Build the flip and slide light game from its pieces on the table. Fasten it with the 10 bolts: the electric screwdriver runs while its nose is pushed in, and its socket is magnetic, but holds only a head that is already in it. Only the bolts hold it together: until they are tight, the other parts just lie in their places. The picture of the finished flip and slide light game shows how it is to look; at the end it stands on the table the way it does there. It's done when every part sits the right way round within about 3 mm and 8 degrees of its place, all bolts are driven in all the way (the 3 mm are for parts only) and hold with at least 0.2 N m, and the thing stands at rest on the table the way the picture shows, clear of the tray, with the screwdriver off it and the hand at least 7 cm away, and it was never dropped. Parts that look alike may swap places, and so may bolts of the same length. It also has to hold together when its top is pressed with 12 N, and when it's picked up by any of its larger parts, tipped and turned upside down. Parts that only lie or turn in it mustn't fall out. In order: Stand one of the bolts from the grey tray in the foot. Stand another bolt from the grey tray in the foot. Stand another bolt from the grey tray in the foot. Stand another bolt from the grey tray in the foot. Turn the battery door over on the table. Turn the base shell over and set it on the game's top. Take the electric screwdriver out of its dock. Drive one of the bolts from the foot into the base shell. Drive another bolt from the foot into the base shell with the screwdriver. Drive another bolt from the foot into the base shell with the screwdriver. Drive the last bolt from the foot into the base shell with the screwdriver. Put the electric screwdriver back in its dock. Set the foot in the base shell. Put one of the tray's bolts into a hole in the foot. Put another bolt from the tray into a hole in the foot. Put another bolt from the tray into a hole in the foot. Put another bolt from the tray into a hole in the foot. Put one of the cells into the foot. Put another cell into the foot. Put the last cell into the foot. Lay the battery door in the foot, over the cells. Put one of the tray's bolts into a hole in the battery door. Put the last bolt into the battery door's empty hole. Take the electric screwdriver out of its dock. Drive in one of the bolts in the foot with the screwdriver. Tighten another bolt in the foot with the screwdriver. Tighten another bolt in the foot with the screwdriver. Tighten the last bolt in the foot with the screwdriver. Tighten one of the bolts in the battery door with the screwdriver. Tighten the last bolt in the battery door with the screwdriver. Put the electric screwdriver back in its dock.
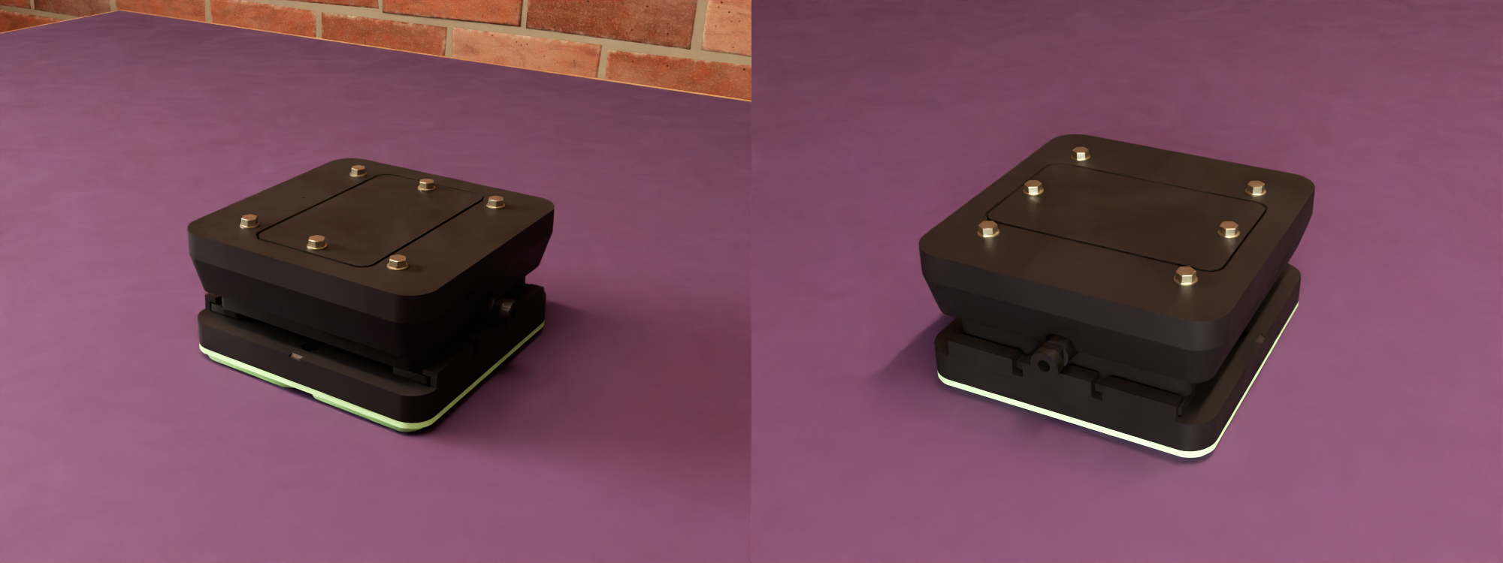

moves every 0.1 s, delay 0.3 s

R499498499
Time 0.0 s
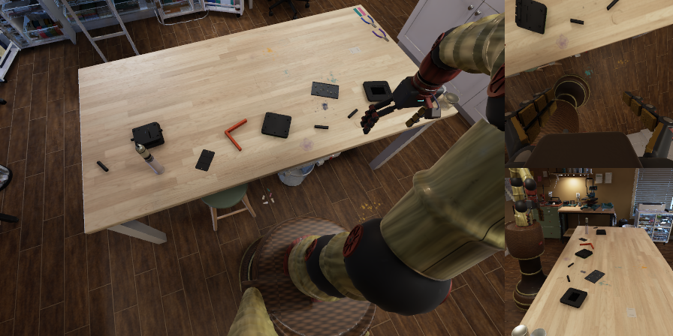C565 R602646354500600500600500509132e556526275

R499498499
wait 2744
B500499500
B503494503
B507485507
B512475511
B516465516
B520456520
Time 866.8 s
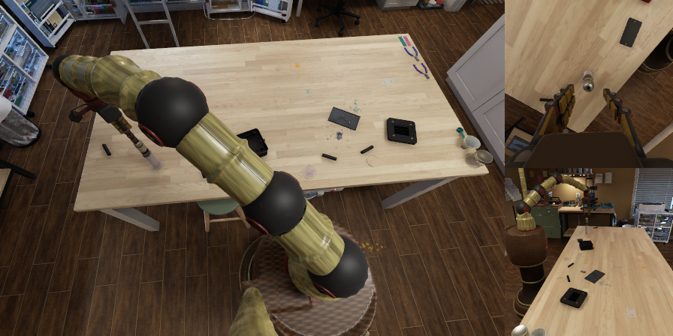C565 R385671364502600500569499427062e468569306

R502540499
R502539499
R502534498
R501521499
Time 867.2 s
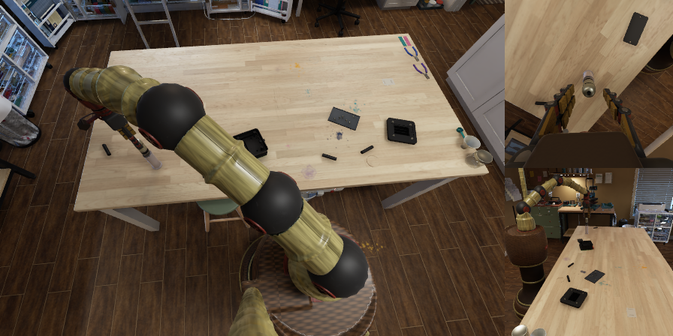C565 R385685364502600500569498427062e465576308

R501509499
R502502500
R502502499
R501502499
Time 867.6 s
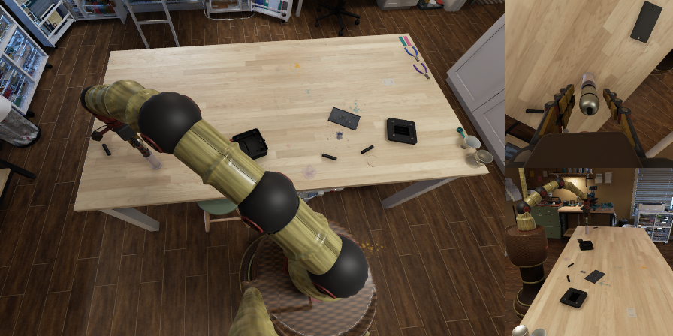C565 R385698364502600500569498428062e463581309

R501501499
hold
R502498499
hold
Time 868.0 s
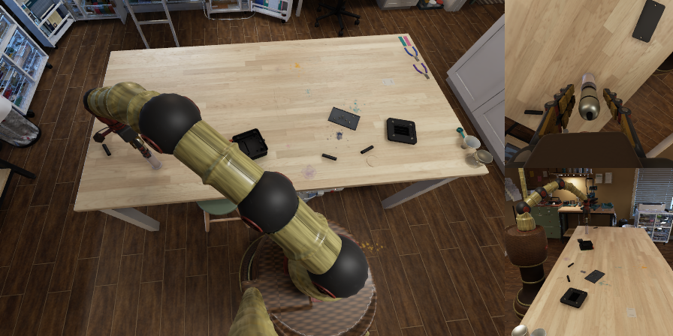C565 R385699364502600500569499428062e463582310

hold
hold
hold
hold
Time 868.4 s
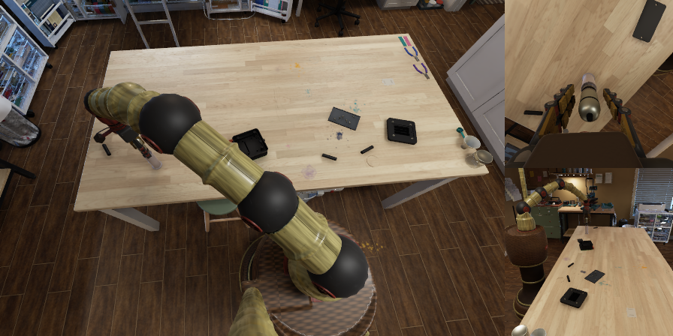C565 R385699364502600500569499428062e463582309

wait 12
R501498499500500500460
R501498499500500500460
R501498499500500500460
hold
R502497499500500501460
R502497499500500501460
R502498499500500500462
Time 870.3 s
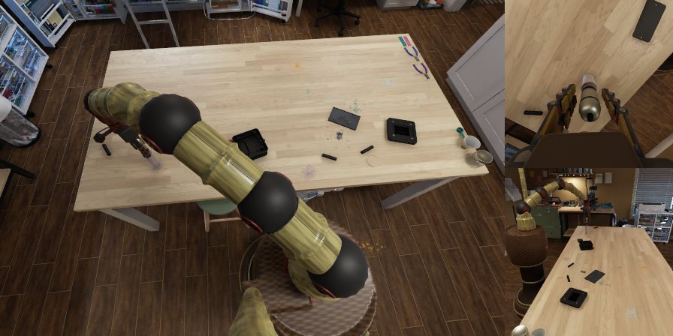C565 R385700364502600500569498428047e463582310

R501498499
hold
hold
hold
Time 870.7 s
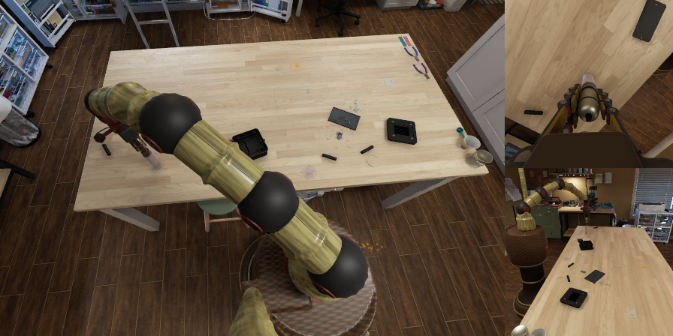C565 R385699364502600500569498428032e463582310

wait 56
R501497499
R501492499
R501484499
R501471499
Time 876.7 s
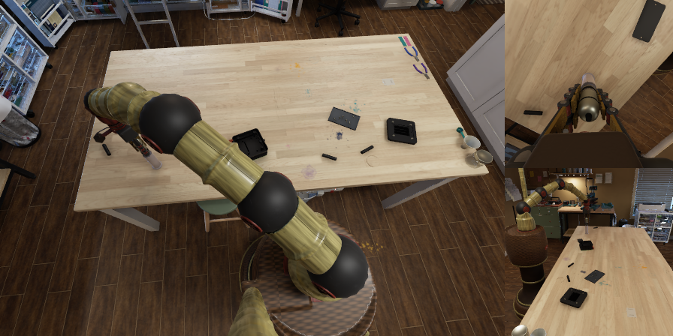C565 R385699364502600500569498428032e463582310

R502459499
R502449499
R504445500
R510450500
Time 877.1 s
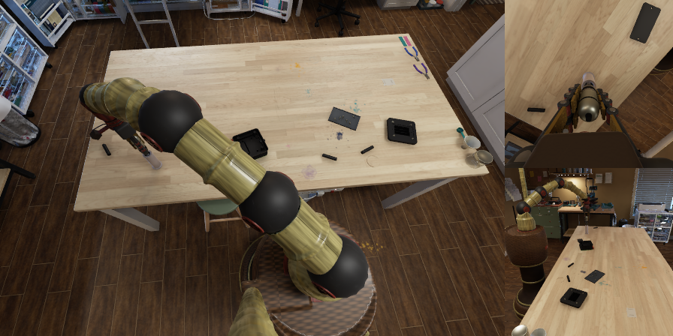C565 R386690364502600500569499428032e465576308

R519460501
R535476503500501500500
R550489506500502499500
R557497507500503499500
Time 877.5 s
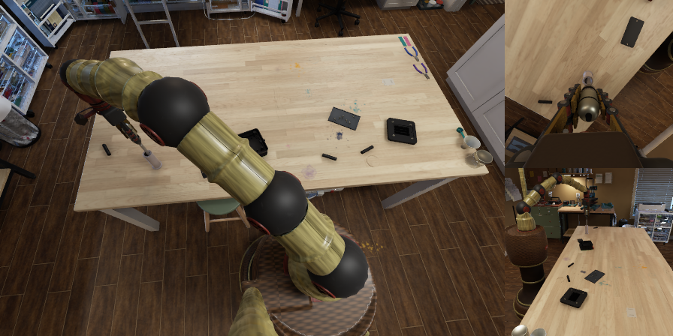C565 R389671364501600500569499428032e471566305

R557499507500503499500
R555499506
R554498506500502499500e522482505
R554497506500502499500
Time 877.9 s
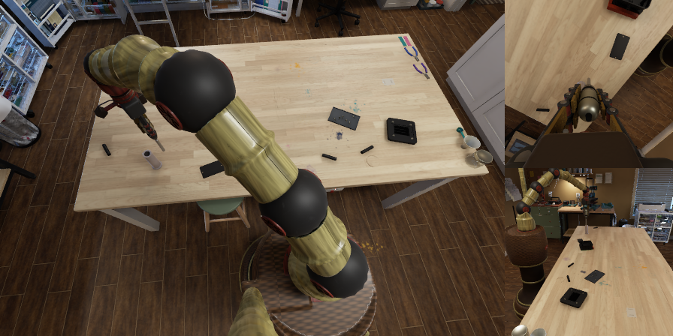C565 R409669367501600500566499425032e483554305

R555497506500503500500
R556499506
R556498507500502499500
R555497507500502499500
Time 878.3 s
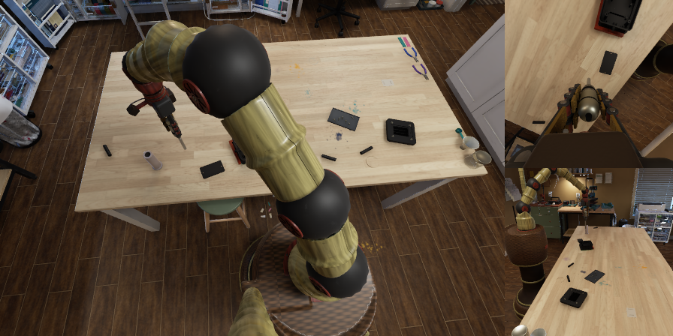C565 R431671370501600500564499423032e495547304

R556498506500503499500
R556498506
R556498506500502499500
R556498506500503499500
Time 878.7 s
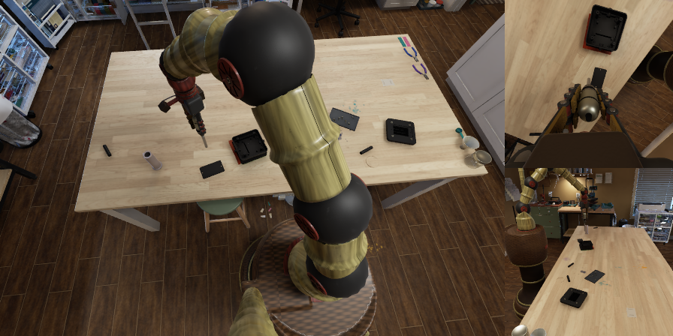C565 R453672373501600500561499421032e506541304

R555497507
R555496508500502499500
R555496509500502499500
R556496508500503499500
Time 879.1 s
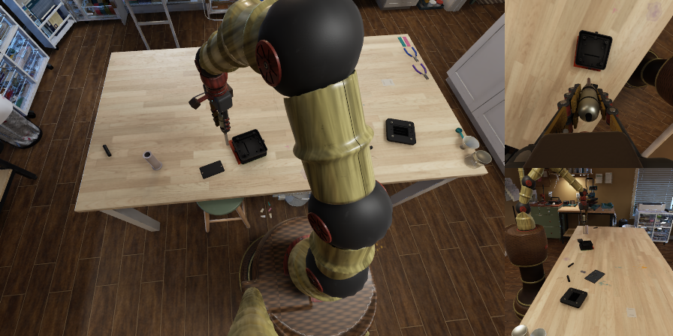C565 R476672376501600499559499419032e516537303

R557496506
R557496506500502499500
R556497507500502499500
R555497508500503499500
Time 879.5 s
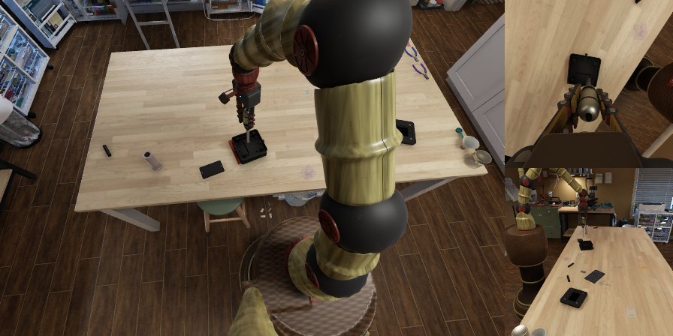C565 R498671379501600499556499417032e526535303

R554497508
R554496508500502500500
R555497508500502500500
R556496507500503499500
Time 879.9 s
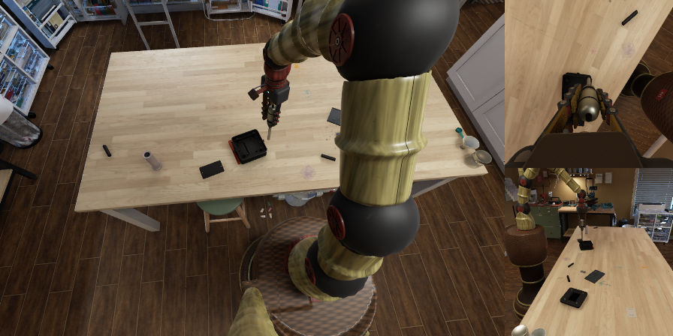C565 R520671383501600499554499416032e535534303

R556497506
R555499505501502499500
R556501505501502499500
R555500506500503499500
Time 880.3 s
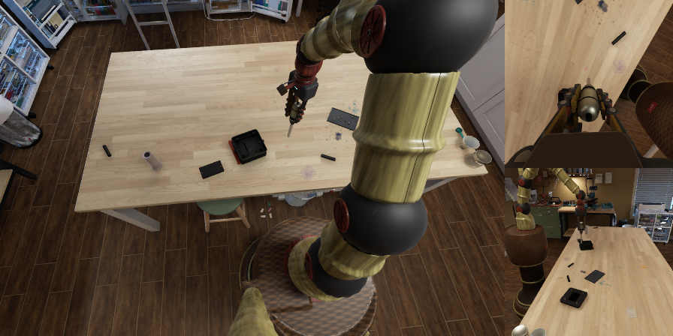C565 R539670385500600499551499414032e541534304

R555498507500503499500
R555497508
R555497507500502499500
R554497506500502499500
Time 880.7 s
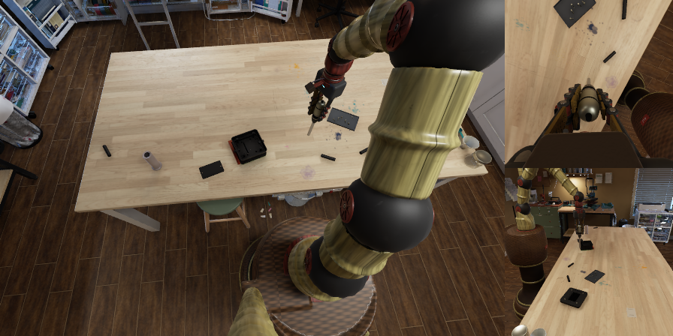C565 R564671388500600499548499412032e552536307

R554498506500502499500
R555497508501502499500
R555497508501503499500
R555497508
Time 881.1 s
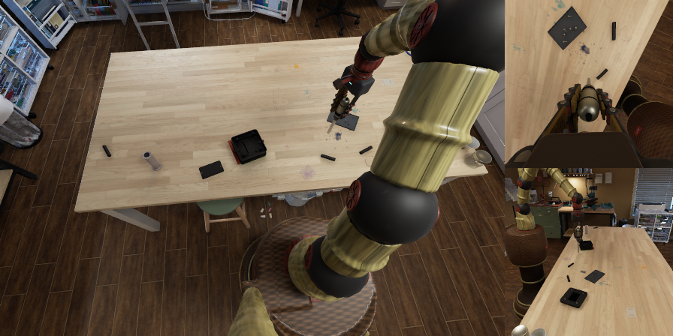C565 R584671391500600499546499411032e559539309

R555497508500502499500
R555497508500502499500
R553496508500503499500
R547496506
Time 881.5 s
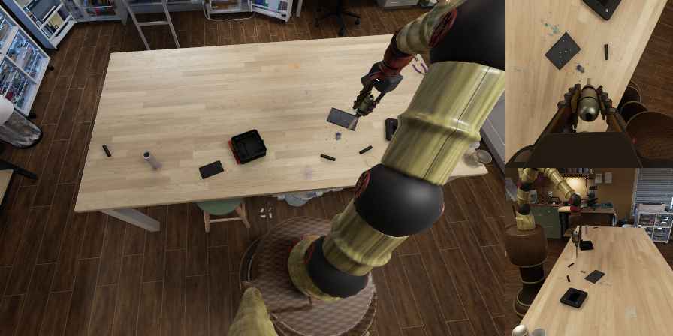C565 R610671395500600499542499409032e572545314

R539497504501502499500
R526498502
R515497501
hold
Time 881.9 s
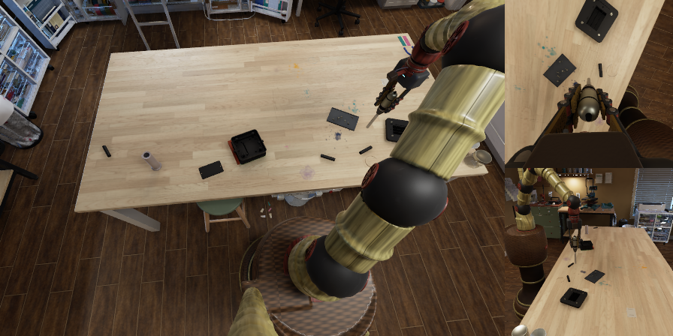C565 R629671397500600498539499408032e582552317

R500497499
hold
hold
hold
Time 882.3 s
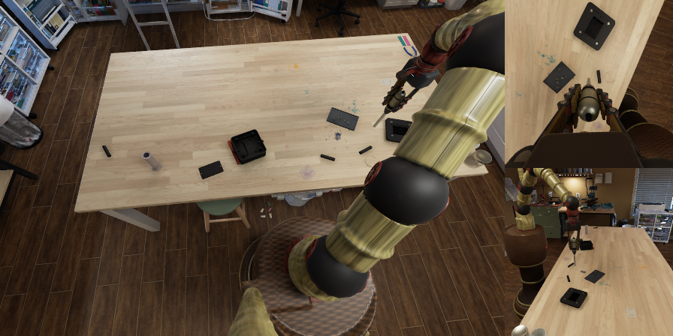C565 R633671398501600499539499408032e584553318

hold
B500499500
B500492500
B500479500
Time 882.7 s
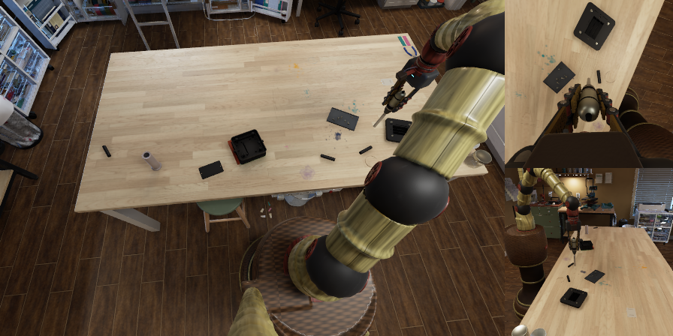C565 R633671398501600499539499408032e584553318

B501466500
B501455500
B501448500
B500446501
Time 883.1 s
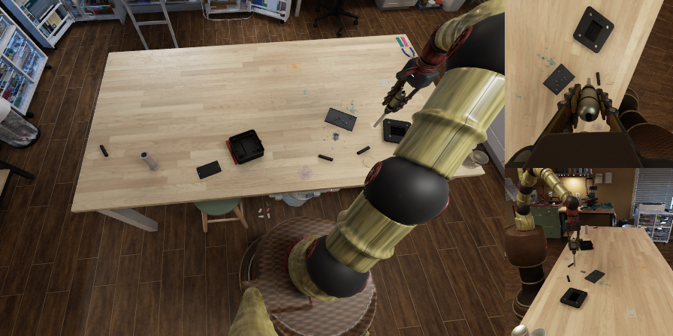C565 R635670398501600499539499408032e585553318

B500448501
B501455500
R495495499500500499500 B501465500
R496497499 B500478500
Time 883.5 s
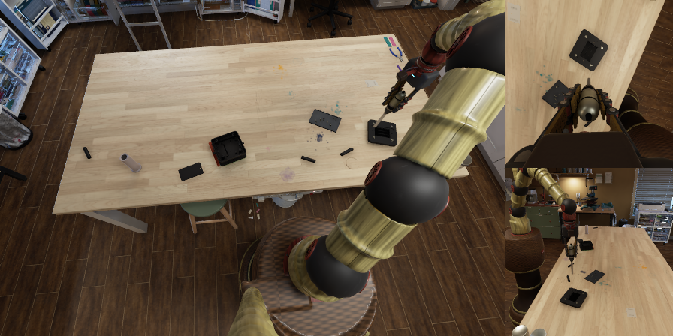C565 R633672398500600499539499408032e581554318

hold
hold
hold
hold
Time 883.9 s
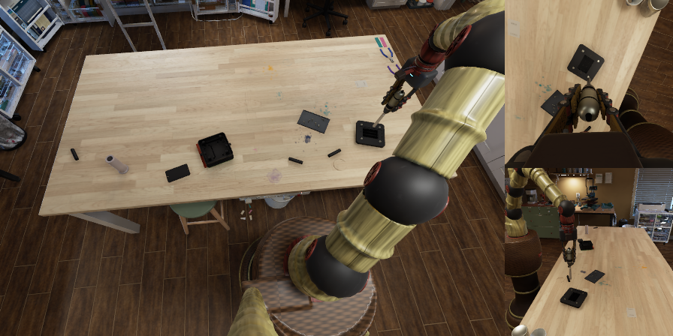C565 R632672398501600499539498408032e581553318

hold
hold
hold
hold
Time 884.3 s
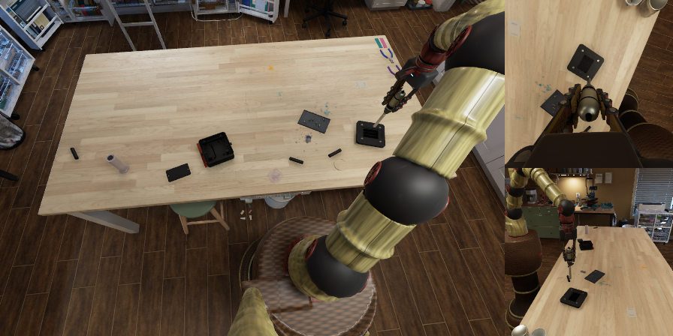C565 R634671398501600499539499408032e584553318

hold
hold
hold
hold
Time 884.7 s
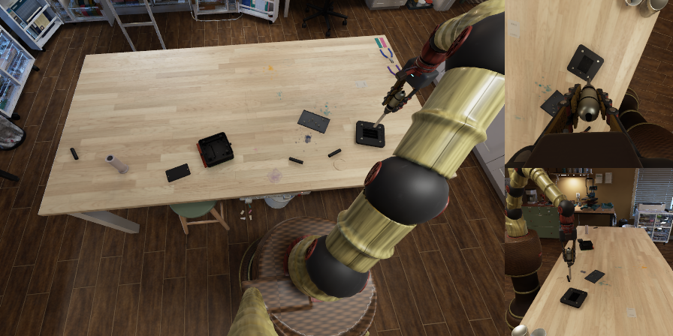C565 R633671398501600499539499408032e584553318

hold
hold
hold
hold
hold
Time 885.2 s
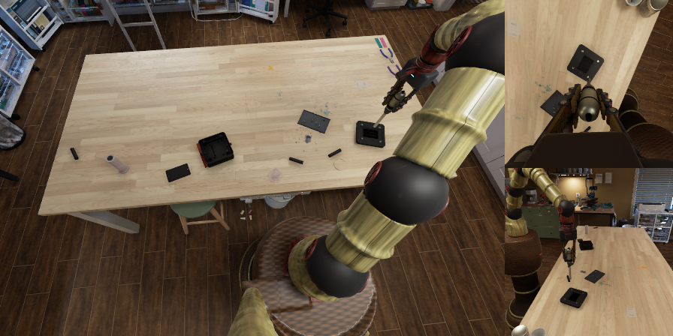C565 R633671398501600499539499408032e584553318

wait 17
R499501498
R498507498
R498518499
R498526500
R498532499
R497532499
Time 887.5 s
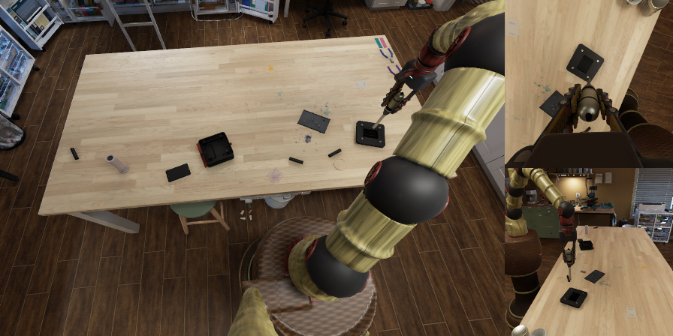C565 R633675398501600499539499408032e585555320

R497522498
R498508499
R499500499
R499501498
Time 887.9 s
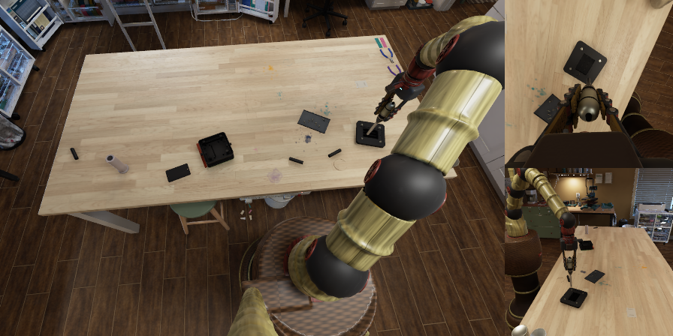C565 R632689398501600498539498408032e586560323

hold
R500500499
hold
R499498499
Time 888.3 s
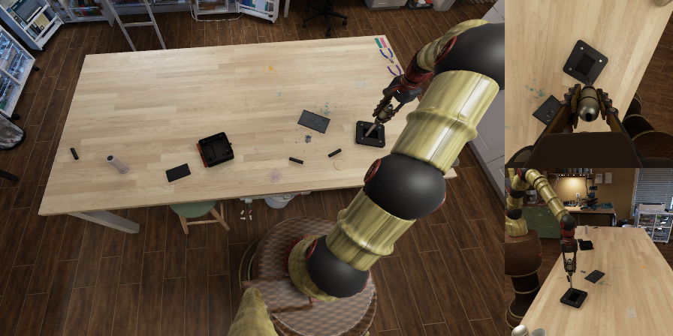C565 R633690398501600499539499408032e587561324

hold
hold
hold
hold
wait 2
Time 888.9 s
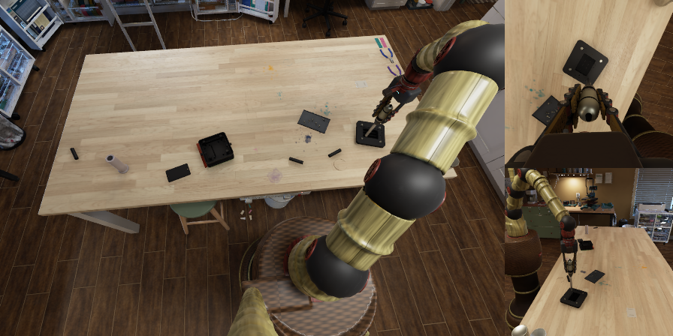C565 R633690398501600499539499408032e587561324

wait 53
R499498498
R498500498
R497501498
R496502499
R496501499
R497501499
R497501498
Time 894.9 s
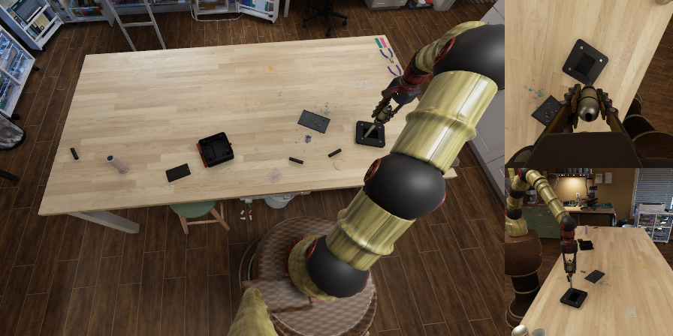C565 R632692398501600499539499408032e587562324

R497502498
R496502498
R497501498
R497501498
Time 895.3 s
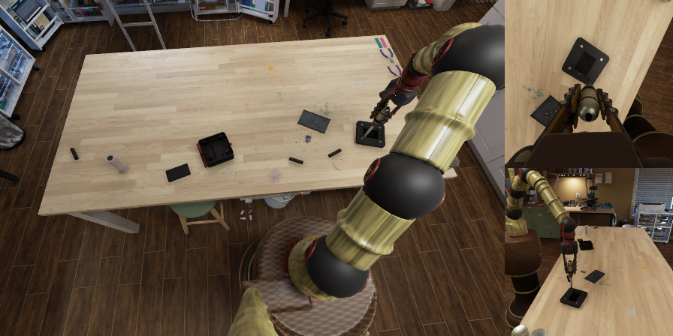C565 R631693398501600499539499408032e587562325

R498500499
R499500499
hold
R500499499
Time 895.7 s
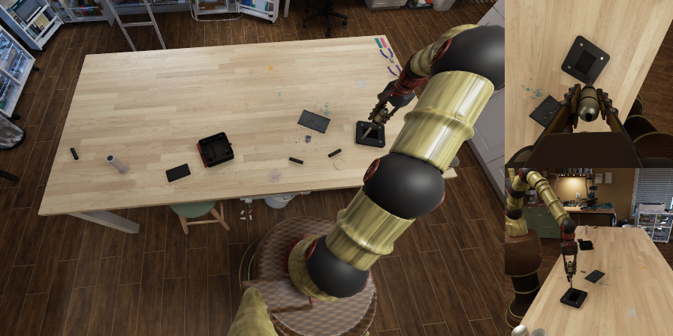C565 R630695397501600499539499408032e587562325

R499497499
hold
hold
hold
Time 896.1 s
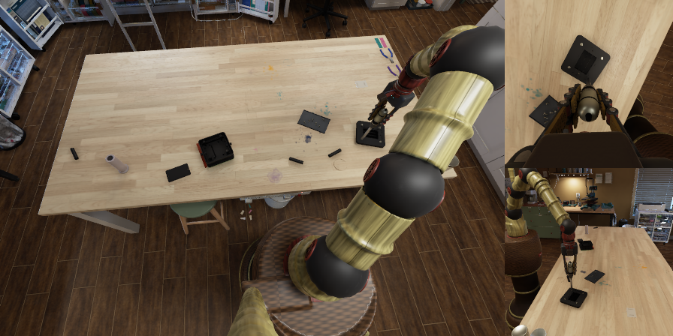C565 R631695398500600499539499408032e587563325

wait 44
R499498499500497500500
R499498499500491500500
R499498499500483500500
R499498499500475500500
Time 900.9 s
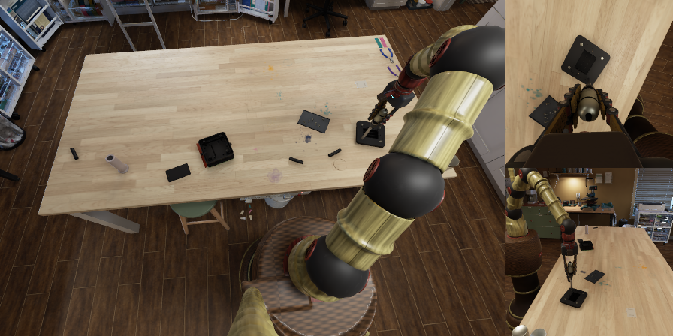C565 R630695398501600499539499408032e587563325

R499498498500467500500
R499499498501461500500
R499499498501459500500
R499499499500459500500
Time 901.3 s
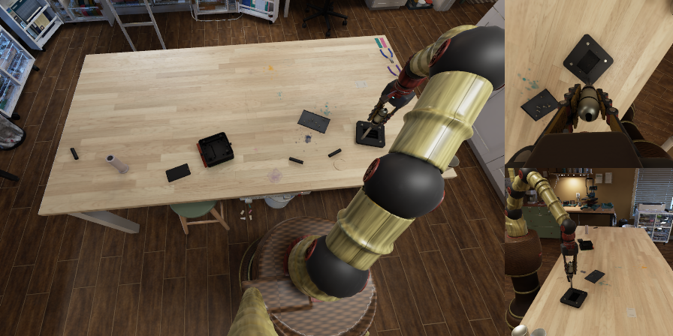C565 R630695398501600499563499422032e587563325

R499499499500461500500
R498499499500466500500
R499499499501475499500
R499498499501485499500
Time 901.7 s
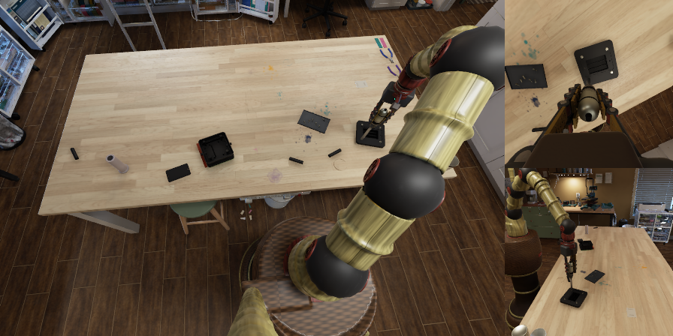C565 R630695397500600499595499469032e587563325

R499498499501493500500
hold
hold
hold
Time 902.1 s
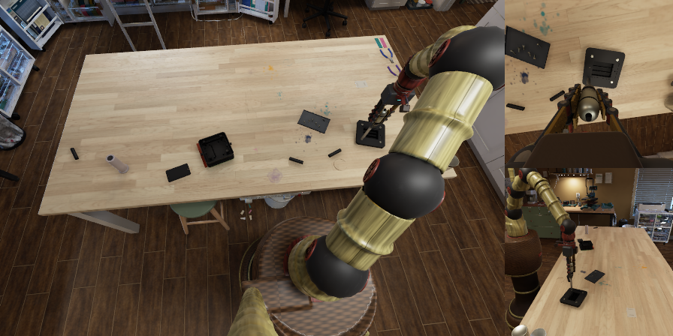C565 R630696397501600499600499499032e587563325

hold
hold
hold
hold
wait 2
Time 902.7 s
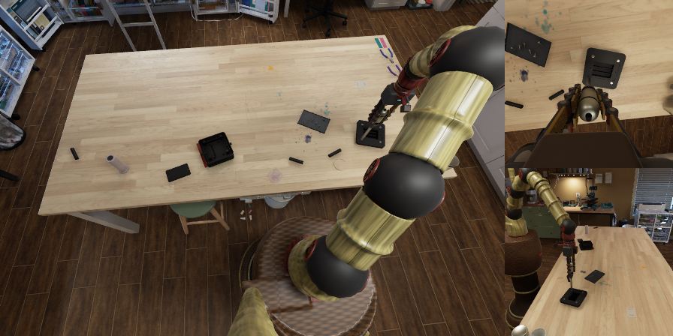C565 R630696397501600499600499501032e587563325

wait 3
R499497499
R499496499501504500500
R499496499501516500500
R499496499500527500500
R499497499500532500500
R499498499500533500500
R500499499500533500500
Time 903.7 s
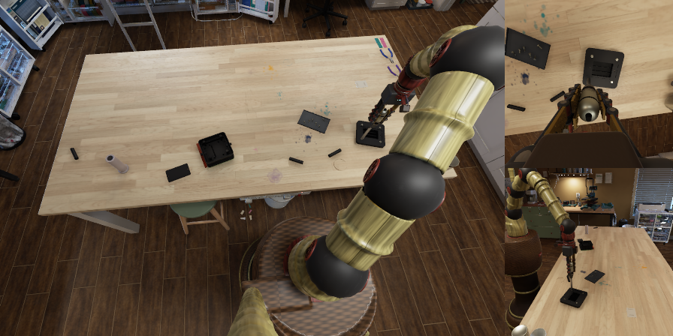C565 R630695397501600500600499492032e587562325

R500499498500534500500
R500499498500537500500
R499498498500540500500
R499498499500542500500
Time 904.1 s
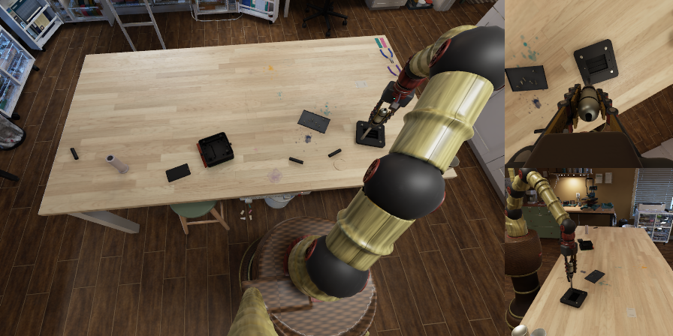C565 R630695397501600499582499443032e587563325

R499498499500541500500
R499498499500537500500
R500498498500532500500
R500498498500526499500
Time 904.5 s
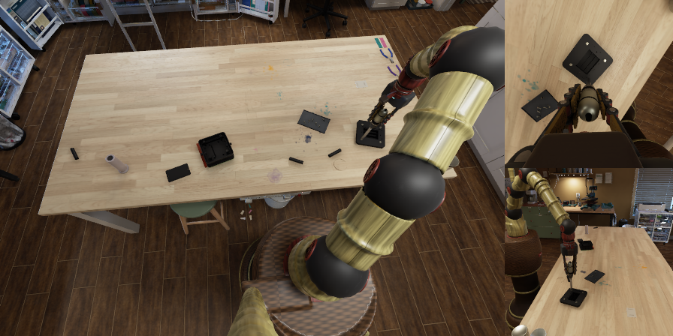C565 R630695397501600499545499411032e587563325

R499498499500518499500
R499498499500509499500
hold
R499498499501500500500
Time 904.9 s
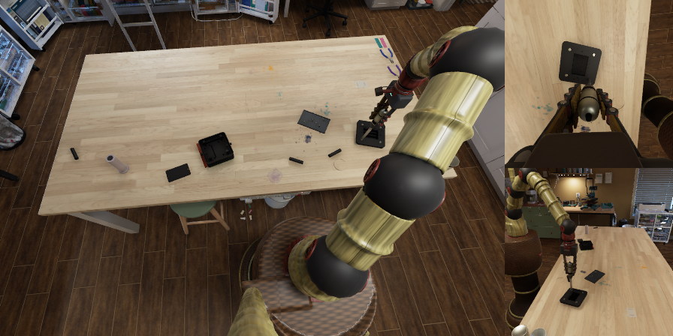C565 R631696397500600498500498400032e587563325

hold
hold
hold
hold
